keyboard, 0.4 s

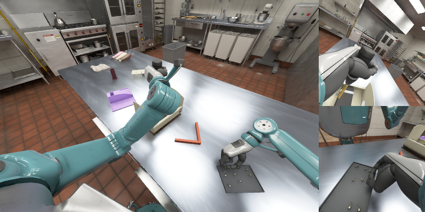R 300 514 135, -4 87 -50, -100 1 10, 0, tips 18 40 106, 19 53 107, 6 45 64. L 18 206 425, 49 25 84, 85 5 -52, 0, tips 15 -44 122, 21 -47 125, 5 -42 122. Base. Head 21 45. Camera 528, 0 70 71, 100 0 0

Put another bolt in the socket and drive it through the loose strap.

R> a2 r27 w2 k1 e1
